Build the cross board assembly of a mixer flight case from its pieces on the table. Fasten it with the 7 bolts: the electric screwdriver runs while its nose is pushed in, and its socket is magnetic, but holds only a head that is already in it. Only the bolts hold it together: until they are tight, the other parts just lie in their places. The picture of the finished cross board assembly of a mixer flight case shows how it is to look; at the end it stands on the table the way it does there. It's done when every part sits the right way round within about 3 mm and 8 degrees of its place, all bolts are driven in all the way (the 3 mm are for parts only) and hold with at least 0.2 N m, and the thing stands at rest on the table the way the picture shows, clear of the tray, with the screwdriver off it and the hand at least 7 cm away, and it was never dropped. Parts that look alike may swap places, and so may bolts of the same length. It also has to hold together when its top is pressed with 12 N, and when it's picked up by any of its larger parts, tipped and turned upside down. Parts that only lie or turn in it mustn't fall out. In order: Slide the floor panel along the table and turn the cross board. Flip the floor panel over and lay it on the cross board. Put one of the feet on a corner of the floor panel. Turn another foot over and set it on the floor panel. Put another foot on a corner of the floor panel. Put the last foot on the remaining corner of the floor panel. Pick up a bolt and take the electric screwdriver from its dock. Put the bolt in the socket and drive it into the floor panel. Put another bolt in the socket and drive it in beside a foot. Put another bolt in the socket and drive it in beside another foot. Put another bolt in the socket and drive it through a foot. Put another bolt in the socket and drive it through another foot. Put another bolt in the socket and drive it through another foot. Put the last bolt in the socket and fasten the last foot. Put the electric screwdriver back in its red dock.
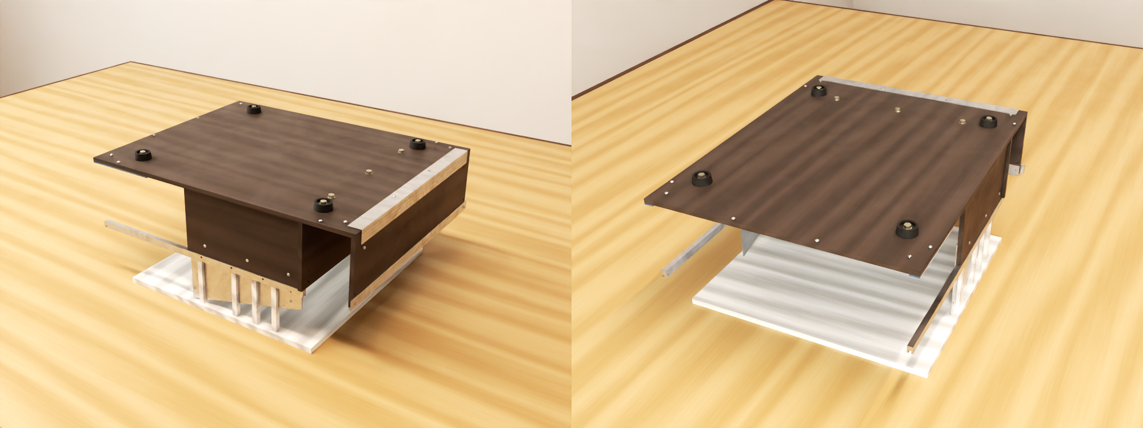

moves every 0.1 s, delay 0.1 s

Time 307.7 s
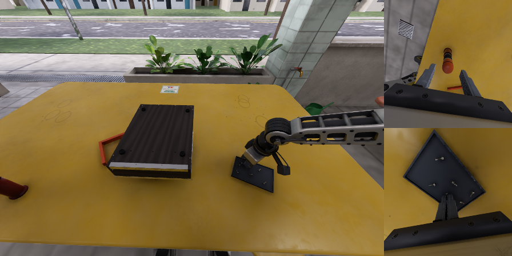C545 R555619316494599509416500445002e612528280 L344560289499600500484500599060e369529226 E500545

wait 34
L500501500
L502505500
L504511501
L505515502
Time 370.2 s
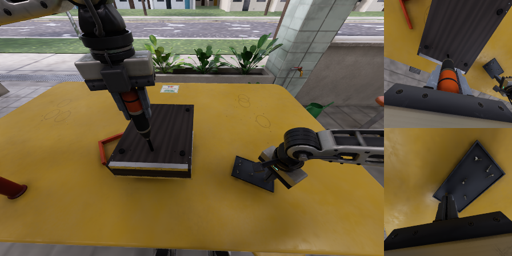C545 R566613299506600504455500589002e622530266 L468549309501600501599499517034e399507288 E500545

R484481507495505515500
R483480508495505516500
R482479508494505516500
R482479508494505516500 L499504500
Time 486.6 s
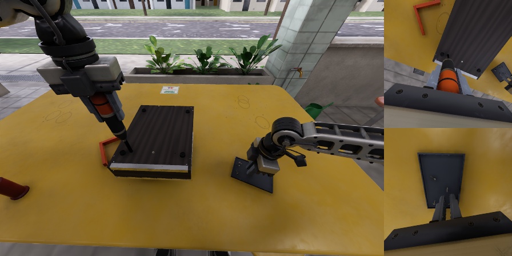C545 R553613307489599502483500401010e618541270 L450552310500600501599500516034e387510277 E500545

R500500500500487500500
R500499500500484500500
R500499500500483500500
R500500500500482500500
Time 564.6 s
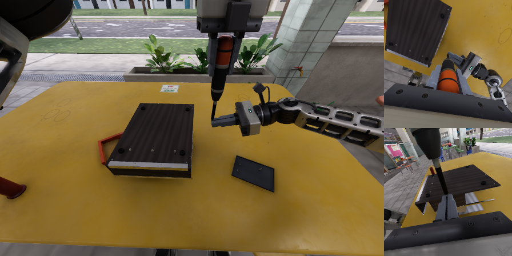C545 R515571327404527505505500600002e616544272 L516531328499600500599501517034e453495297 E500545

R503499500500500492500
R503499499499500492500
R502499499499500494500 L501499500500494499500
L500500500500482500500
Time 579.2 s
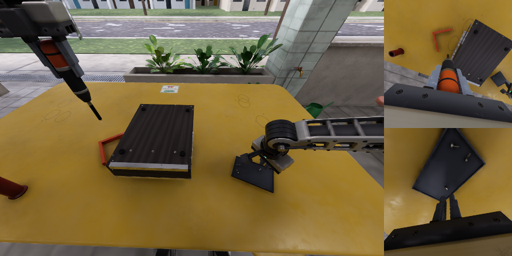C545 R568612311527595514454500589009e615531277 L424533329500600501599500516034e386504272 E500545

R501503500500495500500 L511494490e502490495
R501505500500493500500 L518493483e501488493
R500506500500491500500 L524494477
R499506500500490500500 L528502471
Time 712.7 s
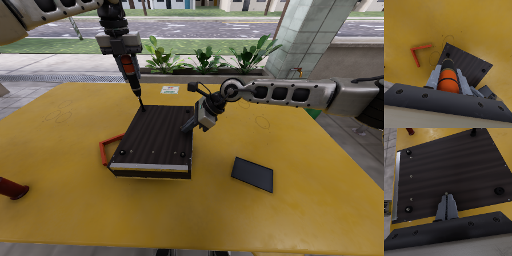C545 R491584332435576503505499600001e590532298 L446550363500600501599500517034e417507298 E500545

L502485500500495500500
L504473498
R503498500 L504476497
R507493499 L502489498
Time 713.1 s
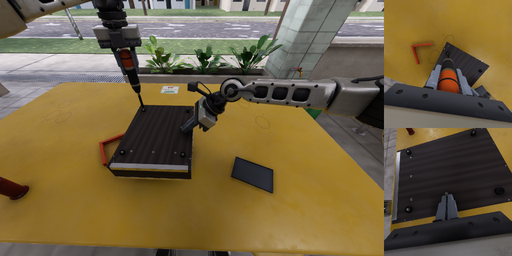C545 R491584332436576503504500600002e591532298 L447544363500600501597500523034e419504298 E500545

R512486499500500502500 L511493495
R516483500500500506500 L528489487
R518484499501500510500 L542485480500501500500
R516488496501500514500 L546484478
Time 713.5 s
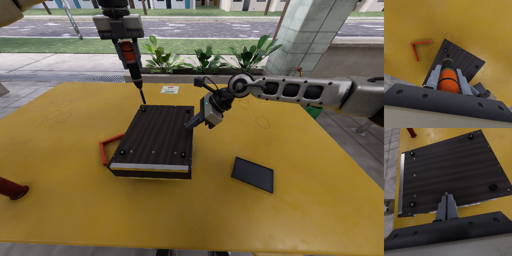C545 R496579332433574503505500600001e596532295 L453539360500600501597500523034e421502297 E500545

R514491496500500516500 L545486477500501500500
R514493496500499517500 L545489476500502500500e514488499
R514495496501499518500 L545492476
R513497496501500518500 L545494476500501499500
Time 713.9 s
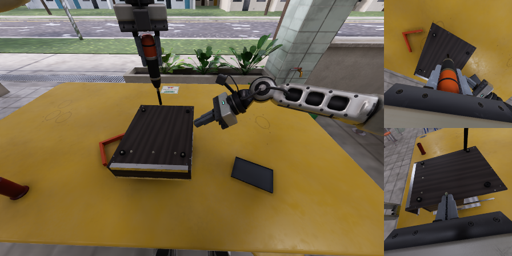C545 R503575331418557504504500600001e606540286 L472534350500600501598500520034e426497297 E500545

R513500497501500517500 L545498476500502499500
R513502497501500517500 L546500475
R513504497501500517500 L546502475500501500500
R513505497501500516500 L545502475500501500500e528494498
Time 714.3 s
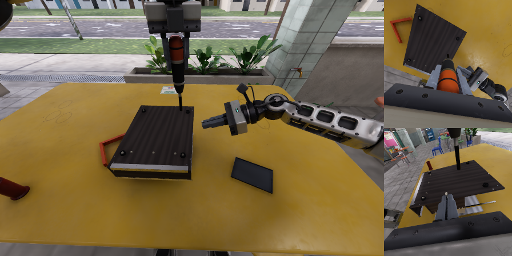C545 R508575329406534504504500600001e611551276 L492534340500600501598500518034e435495298 E500545

R511505497501500514500 L541502478500501500500
R510504497501500512500 L536502481500501500500
R507503498501500509500 L529501486
R505503499500500507500 L520500490500501500500
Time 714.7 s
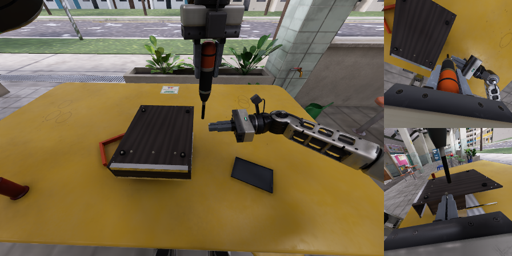C545 R514577328401513505505499600001e612560269 L510535330500600501599500517034e447493297 E500545

R503501500500500504500 L511499494
hold
hold
hold
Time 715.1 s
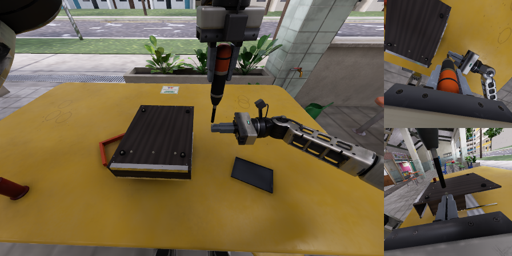C545 R515577328400507505505499600001e612563268 L516535328500600501599500516034e451493297 E500545

L500499500
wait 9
R500499499
R500495499
R499491499
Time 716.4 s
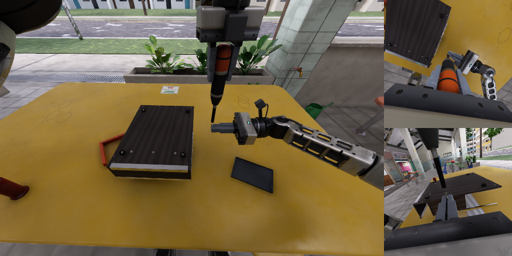C545 R515577328400507505505500600001e612563267 L516535328500600501599500516034e451493297 E500545

R499490500
R500492500
hold
hold
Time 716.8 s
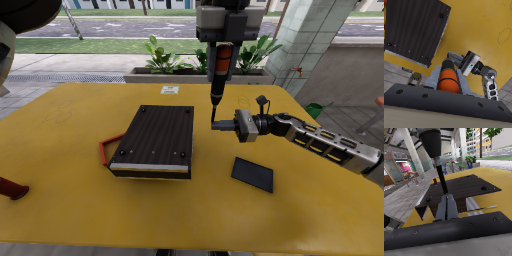C545 R515574328400507505505500600001e613561268 L516535328500600501599500516034e451493297 E500545

hold
hold
hold
R500499500500500501500
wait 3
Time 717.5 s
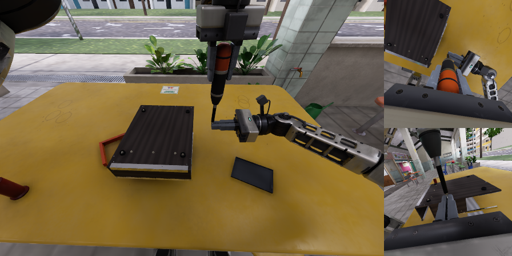C545 R515574328400507505505500600001e613561268 L516535328500600501599500516034e451493297 E500545

R499499500
R498500500
R498500500
R498500500
R498500500
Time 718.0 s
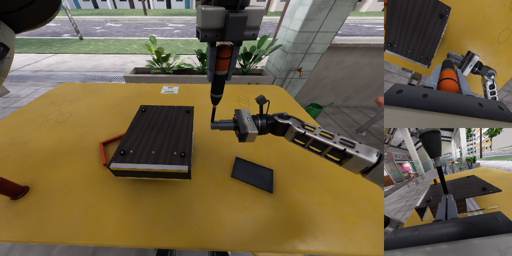C545 R515574328400507505505500600001e612562268 L516535328500600501599500516034e451493297 E500545

R498500500
R498500500
R499500500500500499500
R501500500500500495500
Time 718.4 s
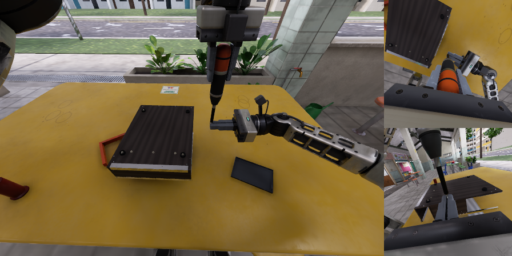C545 R514574328400507505505500600001e612562268 L515535328499600501599501516034e452493297 E500545

R503500500500500492500
R503499500499500492500
R503500501499500494500 L500499500499495499500
R502500501500500497500 L500498500499482499500
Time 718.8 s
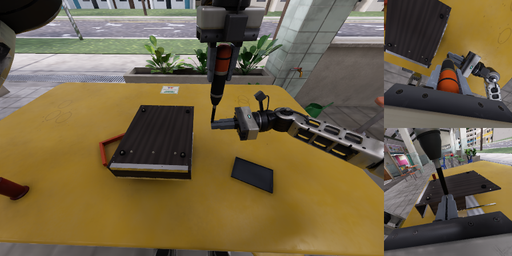C545 R515574328402517505505500600001e614558269 L516535328500600501599500517034e452493297 E500545

L500498499500470499500
R500500500 L500498499500463500500
L500498500499460500500e503492495
L500499500499458500500
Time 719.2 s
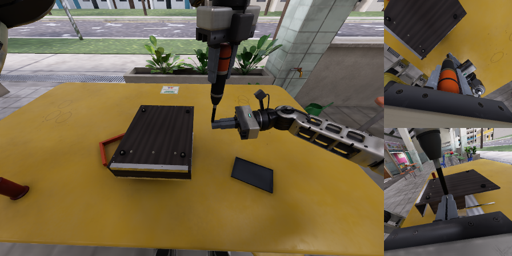C545 R515574328402518505505500600001e614557269 L516535328500600501581500559034e451492296 E500545

L500498499500458500500
L500498499500458500500
L500498500500467500500
R500500500500500498500 L500499501500489500500
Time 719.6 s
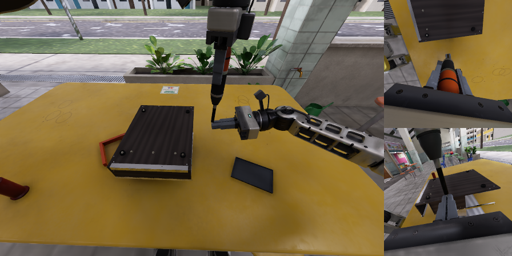C545 R515574328402518505505500600001e614557269 L516535328499600501532500595034e452489294 E500545

L500499501500510500500
R500499499 L500499500500524500500
L500499500500531500500
L500499500500535500500e498503502
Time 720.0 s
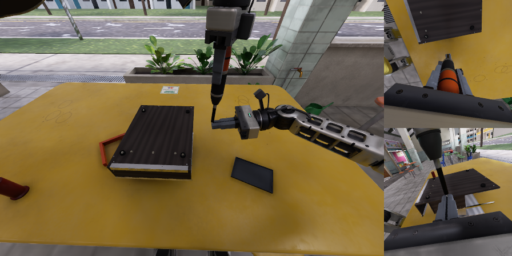C545 R515574328402520505505500600001e614556270 L516535328499600500549500587034e453489294 E500545

L500499500500538499500
L500499500500541500500
R500500500 L500499500500535500500
L500499500500519500500
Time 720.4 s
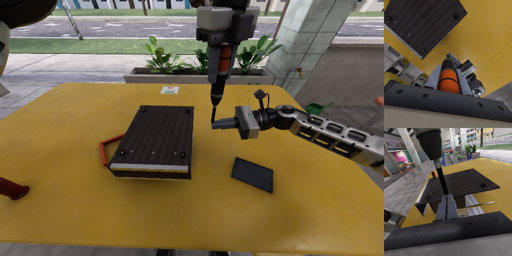C545 R515574328402520505505500600001e614556269 L516535328500600501588500547034e452492296 E500545

hold
hold
hold
hold
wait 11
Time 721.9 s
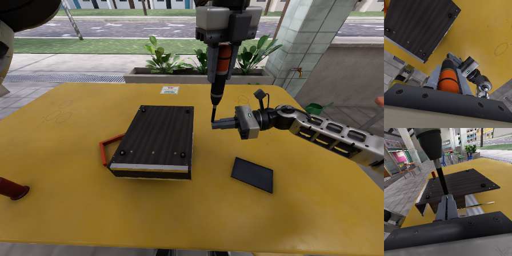C545 R515574328402520505505500600002e614556270 L516535328500600501592500538034e452493296 E500545

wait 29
R500500500500500499514
R500500500500500499508
hold
hold
R503500499
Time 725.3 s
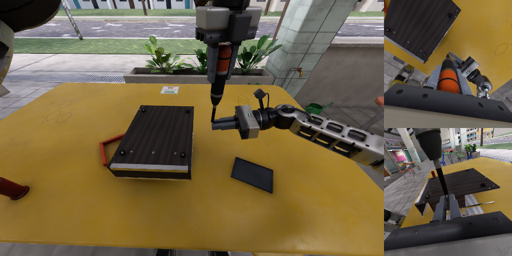C545 R515574328402521505505500600009e614556270 L516535328500600501592500538034e452493296 E500545

R510501499
R512501499 L500495500
R507500500 L499489500
R500499501500500497500 L496485505500502500500
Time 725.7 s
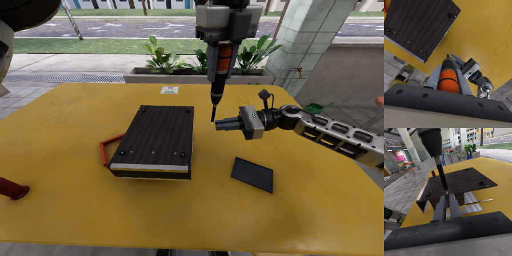C545 R519574328402521505505500600009e615555268 L516534328500600501592500538034e452492296 E500545

R494499502500500492500 L490486516500503500500
R486499503499500488500 L484489527500504500500
R477499504499500485500 L479492535500506500500
R472500505499500482500 L476497539500507500500
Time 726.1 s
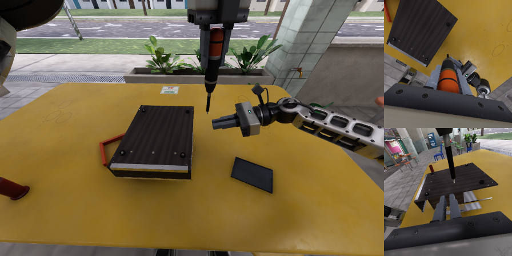C545 R516574328405531504504500600009e615552271 L512529335500600500594500535034e453492296 E500545

R471502505499500481500 L476504539501507500500
R472505505499501482500e478473533 L477513537501507500500
R472509504499501482500 L478521534501507500500
R474511504500500482500 L481525530500506500500
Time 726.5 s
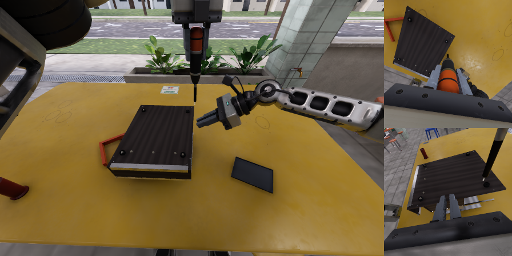C545 R502575331418557504505500600009e607542285 L500532353500600501597500523034e457497298 E500545

R477512503500500484500 L484523524500505500500
R482513502499501487500 L489519516501504500500
R486513501499500490500 L495515509
R491512501500500494500 L498511504
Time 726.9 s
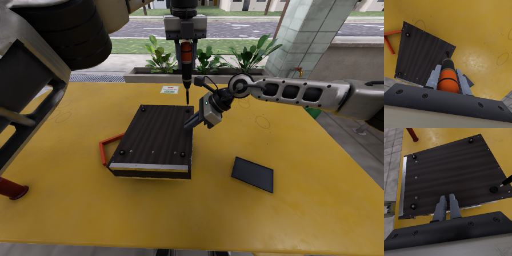C545 R493580332433574503505500600009e595533296 L494541362500600501599499517034e460504301 E500545

R497511500 L500505501
R500509500
hold
R500502500
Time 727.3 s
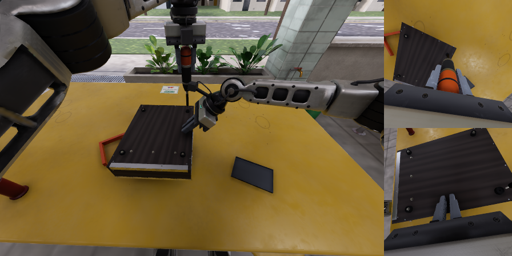C545 R491584332435576503505499600009e591534298 L494544363500600501599499517034e458506301 E500545

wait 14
L500500499
L500502498
L499503497
L500503497
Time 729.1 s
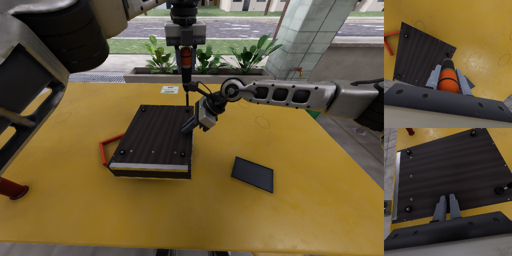C545 R491584332435576503505499600010e591534298 L494544362500600501599500517034e457506302 E500545

L500502498
L500502498
L499502499
L500501500
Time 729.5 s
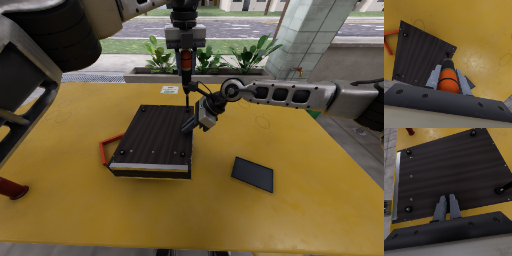C545 R491584332435576503505499600009e591534298 L494546361500600501599500517034e454506302 E500545

L500501501
hold
L500501500e501497500
L500501500
